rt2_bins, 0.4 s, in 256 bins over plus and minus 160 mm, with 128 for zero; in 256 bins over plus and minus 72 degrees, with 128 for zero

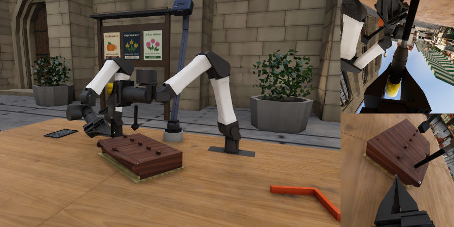R 240 -202 73, 34 75 -56, 79 10 61, 2. L 301 -156 221, -18 -98 1, 98 -18 1, 29. Camera 1119 433 368, -91 -37 -19, -38 93 1

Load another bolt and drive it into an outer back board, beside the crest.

0 128 128 128 128 128 128 255 127 128 127 128 128 127 172
